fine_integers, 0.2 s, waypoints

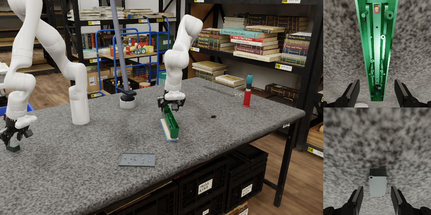R 190 -680 58, -38 -17 -91, 42 -91 0, 48. L 437 -1 125, -38 21 -90, -47 -88 0, 60. Camera 1412 -773 628, -75 55 -37, 59 81 1
19019,-68001,5848,29121,6475,-6456,4846,43669,-74,12521,-28685,7183,6586,6006

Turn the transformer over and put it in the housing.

18511,-68387,4249,29083,6483,-6418,4846,43669,-87,12523,-28676,7192,6592,6007
